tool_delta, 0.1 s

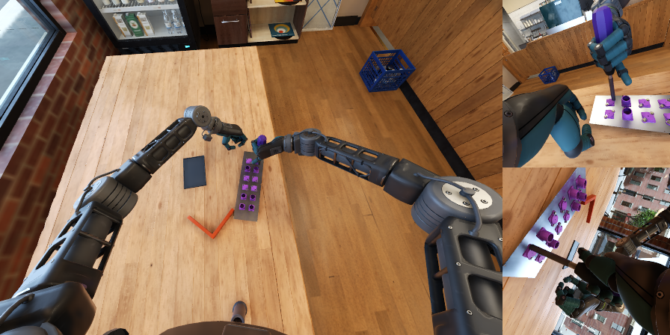R 2 576 373, -67 31 68, -70 7 -72, 0, tips 67 95 79, 21 30 73, 5 27 64, -12 29 62. L -63 651 391, 11 97 -24, -91 0 -42, 3, tips 17 -34 106, 18 -60 108, 7 -44 74, -10 -40 66. Base. Head 7 66. Camera 711, 0 91 41, 100 0 0

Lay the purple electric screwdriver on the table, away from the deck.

R500500500500500500500t498501501i500500495m500503497r500503495 L500500500500500500501t500500500i500500500m500500500r500500499 B500500500
